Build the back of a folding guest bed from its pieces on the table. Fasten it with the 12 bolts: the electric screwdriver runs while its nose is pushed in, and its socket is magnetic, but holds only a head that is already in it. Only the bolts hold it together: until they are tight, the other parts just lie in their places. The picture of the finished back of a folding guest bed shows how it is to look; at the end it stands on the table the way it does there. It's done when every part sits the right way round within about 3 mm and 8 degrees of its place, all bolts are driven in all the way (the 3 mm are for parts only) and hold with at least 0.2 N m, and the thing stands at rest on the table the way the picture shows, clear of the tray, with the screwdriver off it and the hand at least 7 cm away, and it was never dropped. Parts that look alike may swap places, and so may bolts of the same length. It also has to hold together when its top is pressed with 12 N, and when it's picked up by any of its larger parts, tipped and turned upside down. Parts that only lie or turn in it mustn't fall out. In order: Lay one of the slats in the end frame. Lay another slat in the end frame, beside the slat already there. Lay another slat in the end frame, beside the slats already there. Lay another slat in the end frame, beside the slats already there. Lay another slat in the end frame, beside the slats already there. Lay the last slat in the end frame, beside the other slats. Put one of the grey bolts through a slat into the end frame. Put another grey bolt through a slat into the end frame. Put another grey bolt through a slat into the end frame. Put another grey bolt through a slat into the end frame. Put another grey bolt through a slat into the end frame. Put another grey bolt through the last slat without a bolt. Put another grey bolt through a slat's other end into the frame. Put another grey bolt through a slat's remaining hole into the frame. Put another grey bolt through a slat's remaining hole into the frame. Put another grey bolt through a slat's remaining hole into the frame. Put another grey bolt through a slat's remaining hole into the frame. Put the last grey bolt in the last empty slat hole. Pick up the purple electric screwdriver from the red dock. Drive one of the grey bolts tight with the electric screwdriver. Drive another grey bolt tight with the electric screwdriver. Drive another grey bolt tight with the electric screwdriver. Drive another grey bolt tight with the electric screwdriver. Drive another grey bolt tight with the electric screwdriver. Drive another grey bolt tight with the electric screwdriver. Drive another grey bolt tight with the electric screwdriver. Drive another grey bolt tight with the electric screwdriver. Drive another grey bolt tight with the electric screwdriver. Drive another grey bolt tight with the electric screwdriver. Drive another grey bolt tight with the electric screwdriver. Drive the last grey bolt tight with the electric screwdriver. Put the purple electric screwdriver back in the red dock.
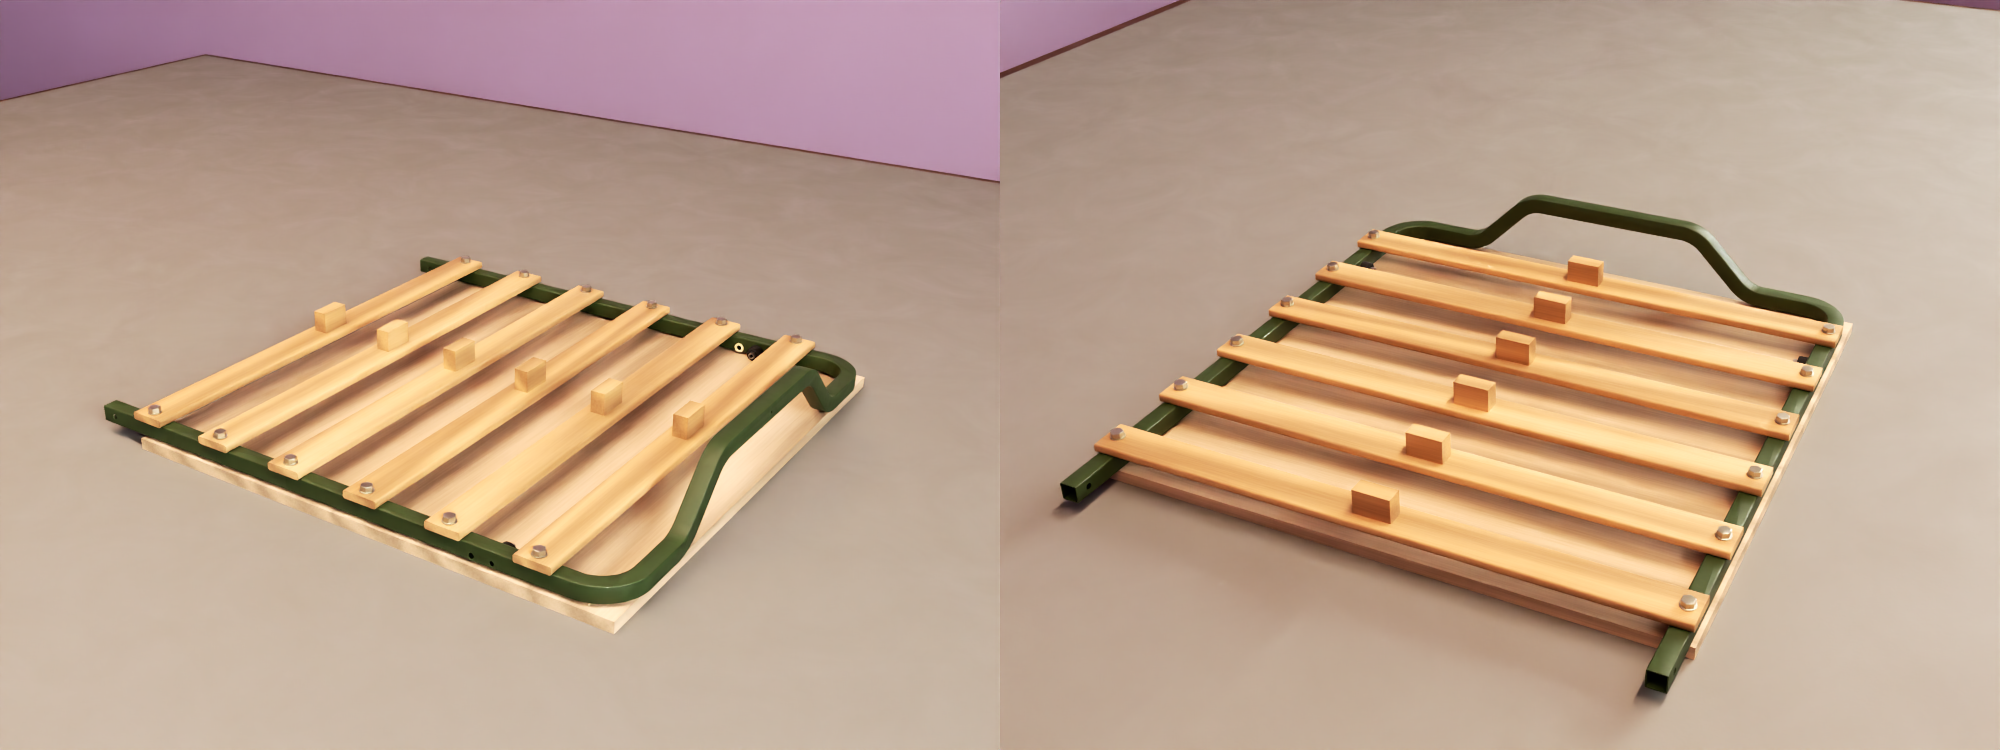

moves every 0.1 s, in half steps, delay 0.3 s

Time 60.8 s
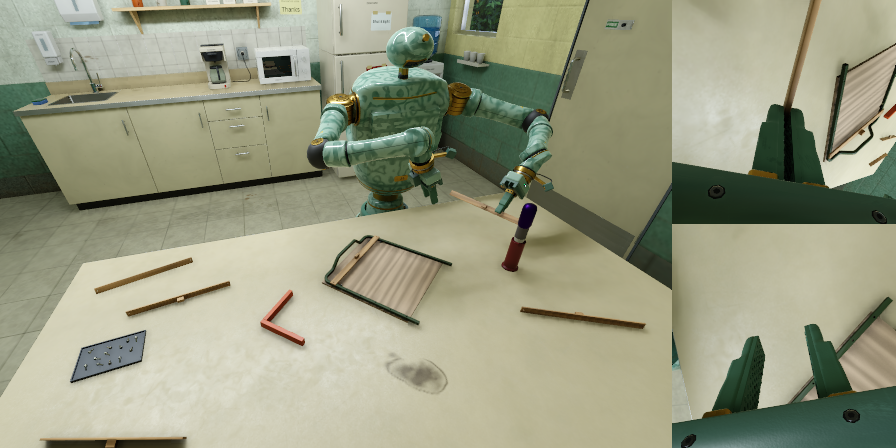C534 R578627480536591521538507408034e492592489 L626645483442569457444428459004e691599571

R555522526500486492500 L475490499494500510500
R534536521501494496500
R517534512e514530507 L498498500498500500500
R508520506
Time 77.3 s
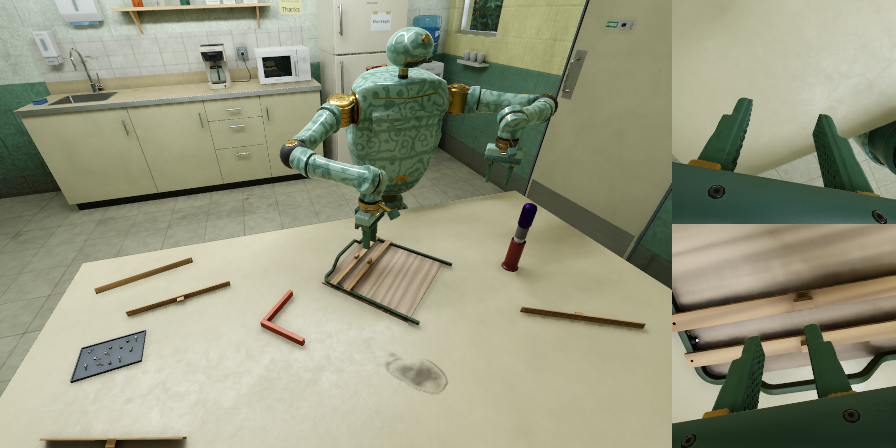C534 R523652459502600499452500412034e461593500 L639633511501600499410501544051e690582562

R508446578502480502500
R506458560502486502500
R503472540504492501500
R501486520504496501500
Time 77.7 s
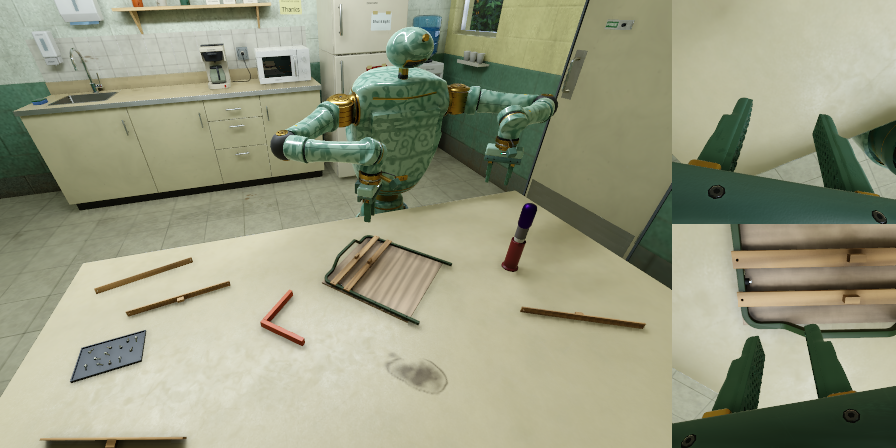C534 R524639477502600500467500406034e455587502 L639633511501600499410501544051e690582562

hold
hold
R500500502500500500500
hold
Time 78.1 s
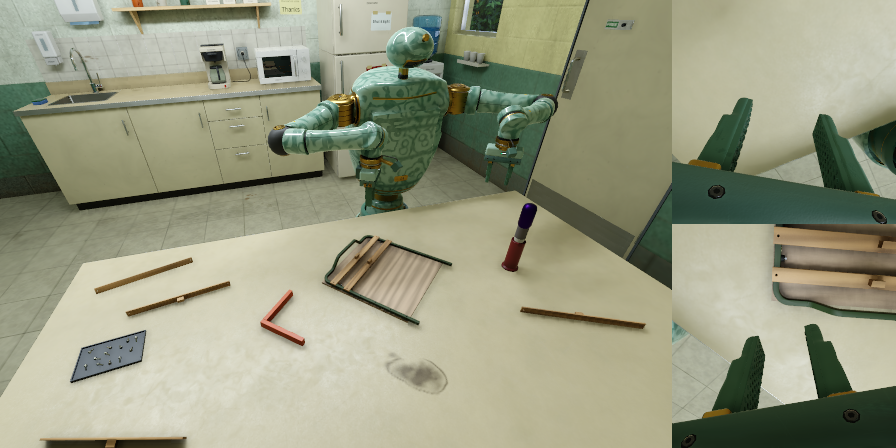C534 R524634484501600501472501404034e455585503 L639633511501600499410501544051e690582562

hold
B501501505
B504503518
B507505533
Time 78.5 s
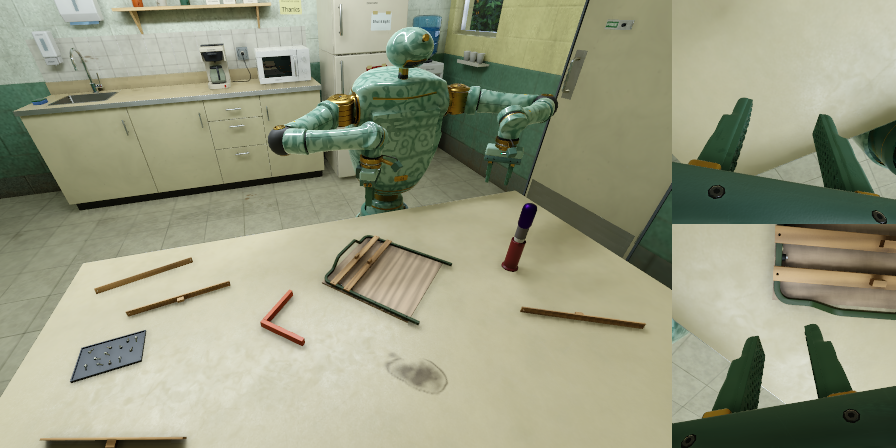C534 R524634484501600501472501404034e455585503 L639633511501600499410501544051e690582562

B510507547
R502498502 B512509558
B513510565
B514511568
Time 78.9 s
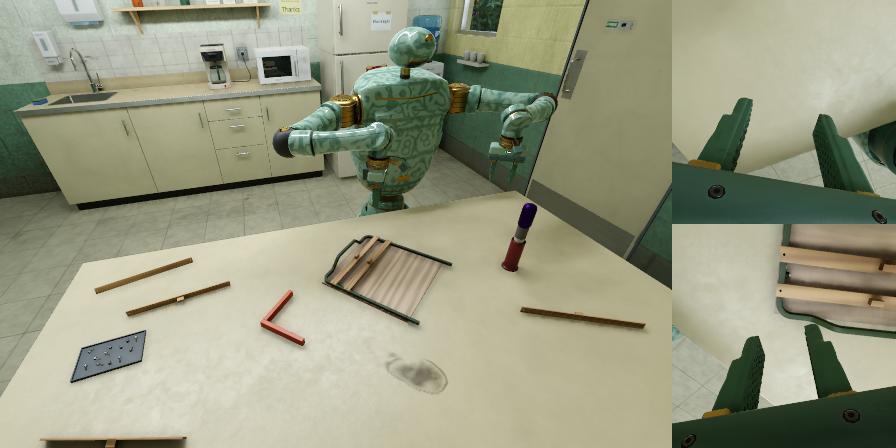C534 R535634480501600501479501402034e467585491 L647633516501600499407502537051e696582573

B514511567
B513510563
B512508555
B509506543
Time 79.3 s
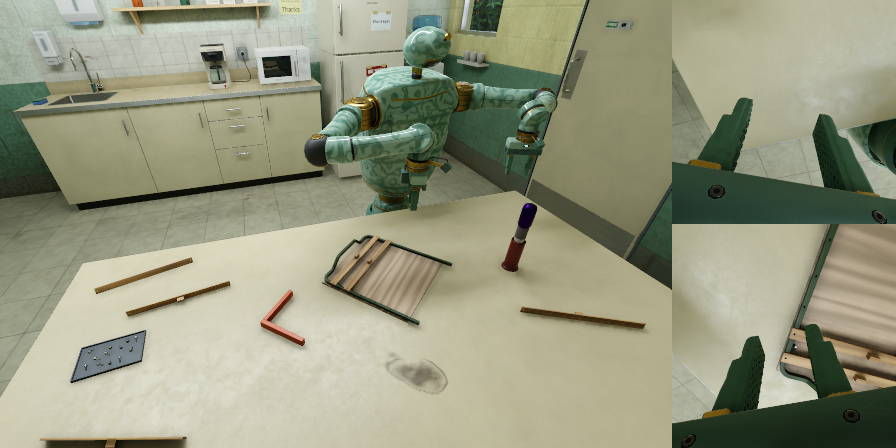C534 R566634474500600501499501400034e498585471 L669633532501600500402501518051e705582598

B506504528
B503502513
B503501510
B506501520
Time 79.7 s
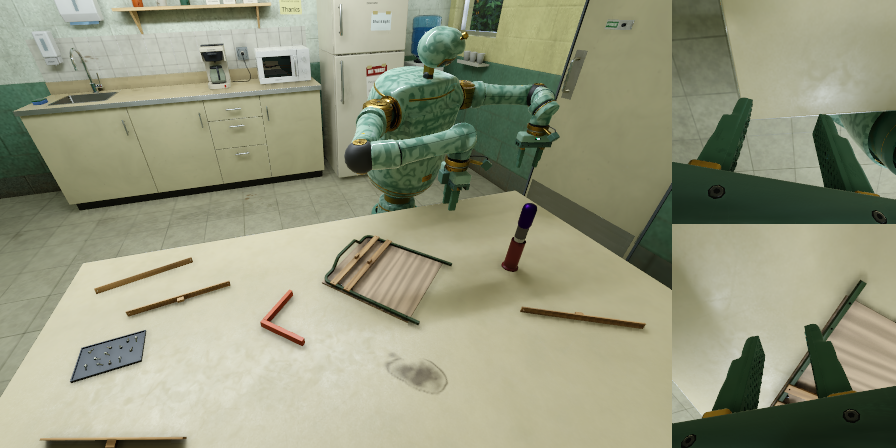C534 R590634474500600501514501401034e520585462 L683633546501600500400501503051e708582615

B509502535
B512503549
B515503559
B517504565
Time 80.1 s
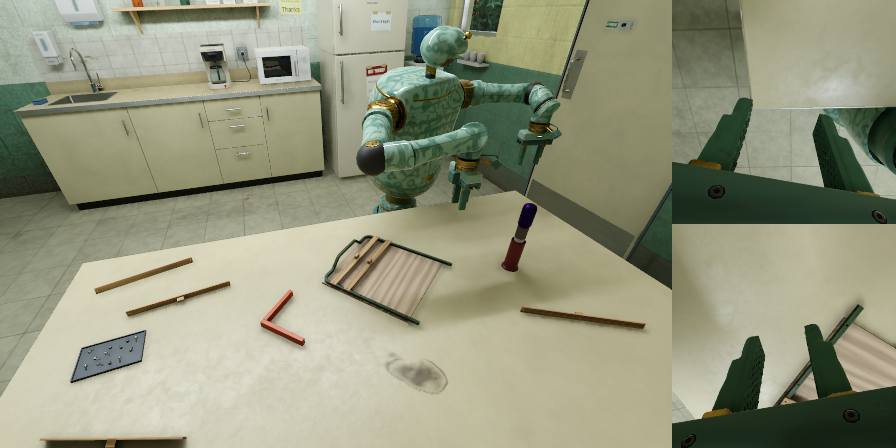C534 R598634474500600501520501402034e531585457 L686632551502600500400502498051e709582622

B518504568
B518503566
B516503560
B513503550
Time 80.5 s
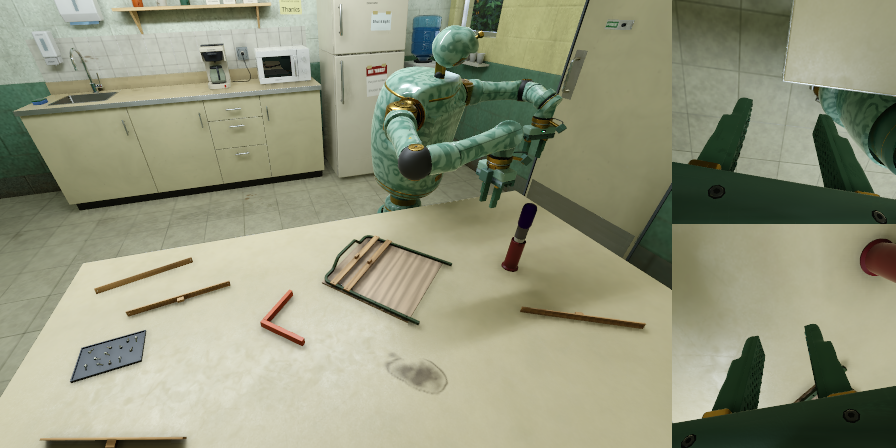C534 R625634477500600502537501407034e564585448 L698633570502600500402502479051e706582644

B510502538
B506501523
hold
hold
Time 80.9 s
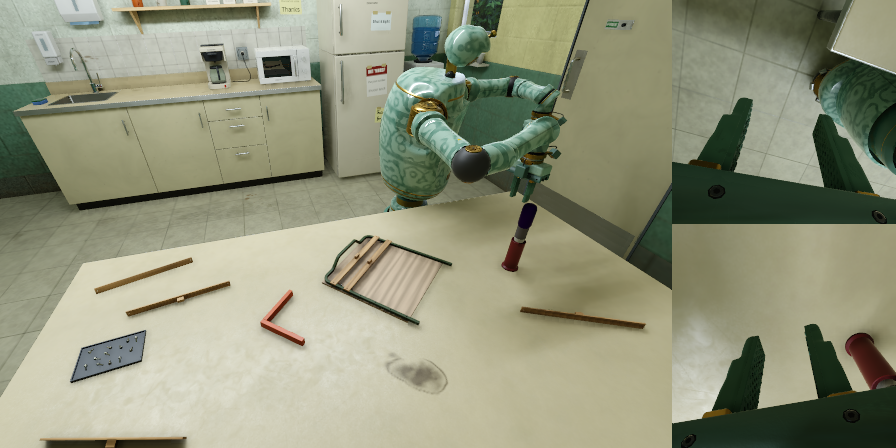C534 R650634485499600501553501415034e591585445 L706633588501600500407501463051e702582661

hold
hold
L500500500
hold
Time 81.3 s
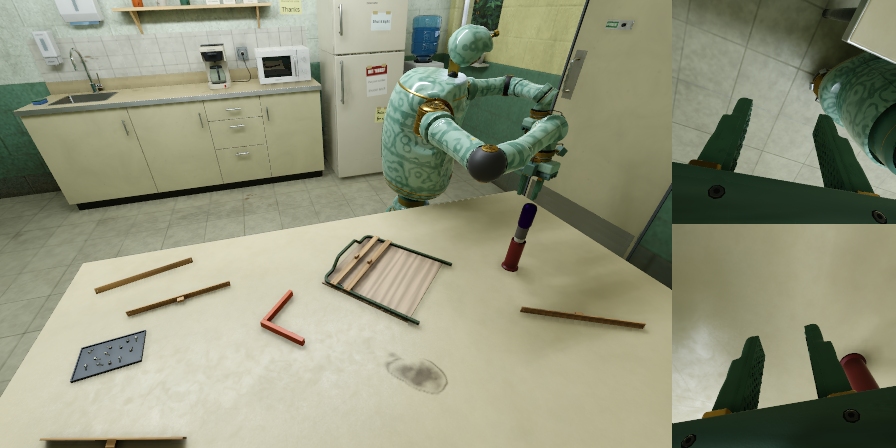C534 R653634486500600501555501416034e594585445 L706633591501600501408501460051e701582663

hold
hold
hold
hold
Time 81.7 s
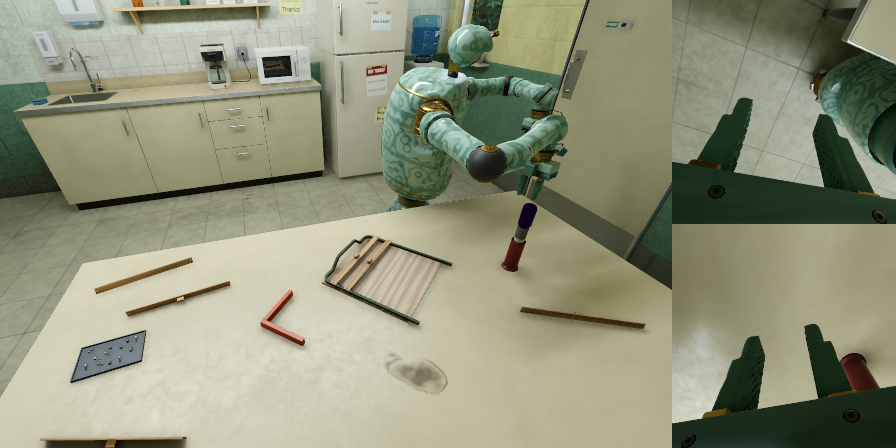C534 R653634486500600501555501416034e594585445 L706633591501600501408501460051e701582663

hold
R500494498500504500536
R498484492500516500500
R496468484500532500500
R496448474500552500500
R496432466500568500500
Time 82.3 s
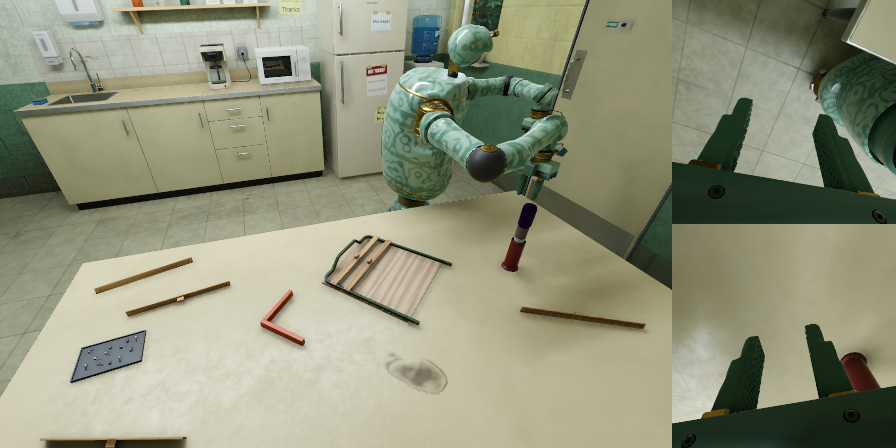C534 R653633486500600501552501415063e593585445 L706633591501600501408501460051e701582663

R500422463500574500500
R500422463500574500500
R499428459500576500500
R497442451500576500500
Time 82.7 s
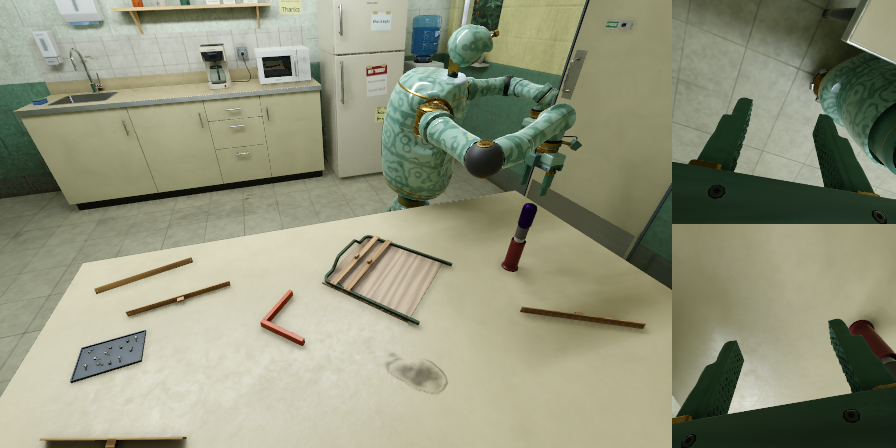C534 R653620479500600502512502401070e591580444 L706633591501600501408501460051e701582663

R498462437500576502500
R499480424500576502500
R498494418500576500500
R497502415498576500500e479496499
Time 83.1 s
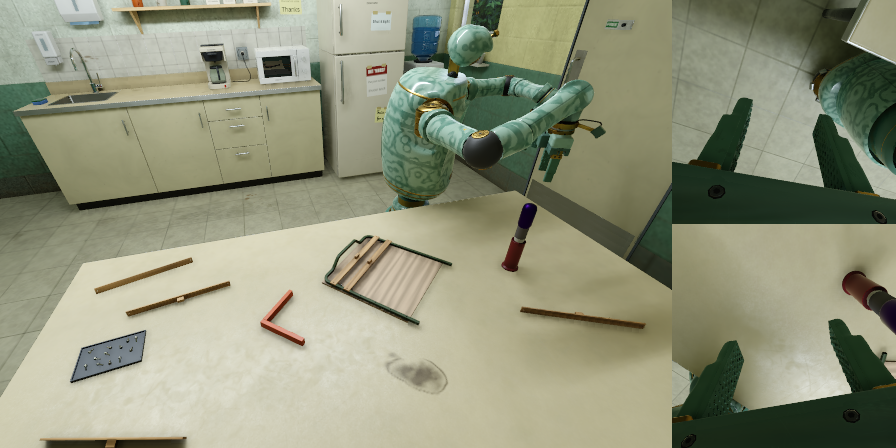C534 R653606469501600502455502411070e588574444 L706633591501600501408501460051e701582663

R496504411498576500500
R496500411498576500500
R498500412498576500500e498492498
R501500414498574500500
